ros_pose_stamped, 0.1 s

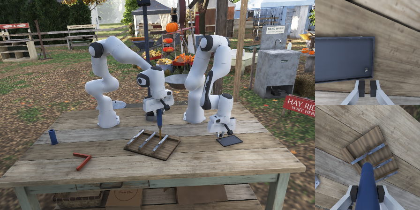R 446 69 254, 1 1 -100, 50 -87 0, 32. L 400 471 44, 4 -11 -99, 30 -95 12, 9. Camera 1645 69 798, -93 -1 -38, 1 100 -5
right_pose: {position: {x: 0.4462, y: 0.0687, z: 0.2537}, orientation: {x: -0.966, y: -0.257, z: -0.005, w: 0.002}}
right_gripper: {position: 0.0321}
left_pose: {position: {x: 0.4002, y: 0.4713, z: 0.0441}, orientation: {x: 0.987, y: 0.150, z: 0.010, w: 0.060}}
left_gripper: {position: 0.0093}

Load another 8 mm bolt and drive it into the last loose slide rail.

right_pose: {position: {x: 0.4472, y: 0.0688, z: 0.2497}, orientation: {x: -0.966, y: -0.257, z: -0.005, w: 0.002}}
right_gripper: {position: 0.0000}
left_pose: {position: {x: 0.4012, y: 0.4714, z: 0.0331}, orientation: {x: 0.987, y: 0.146, z: 0.010, w: 0.060}}
left_gripper: {position: 0.0096}
